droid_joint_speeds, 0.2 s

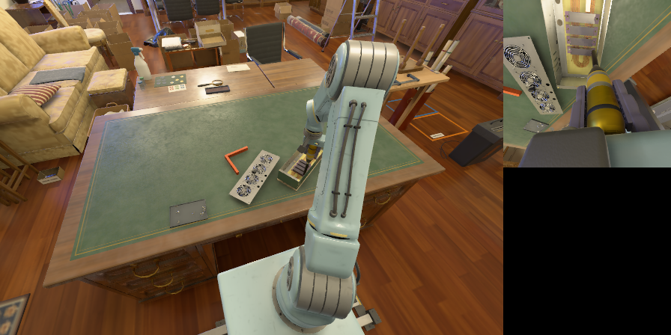R joints 29 37 2 104 -13 44 1, 509 -236 929, -1 1 -100, -63 -78 0, 33. Torso joints 540. Base. Camera 14 161 1524, 62 -20 -76, -30 -95 0

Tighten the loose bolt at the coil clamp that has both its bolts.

[0.00, 0.01, 0.00, 0.01, 0.00, -0.01, 0.00, 1.00, 0.000, 0.000, 0.000, 0.00]
